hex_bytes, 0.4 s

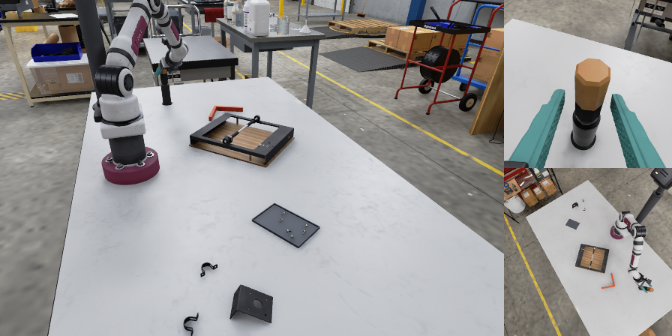R -391 425 1522, -48 56 68, 82 0 57, 50. Camera 575, 1 52 86, 100 -1 0

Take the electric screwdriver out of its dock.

73180990F8008008005EB
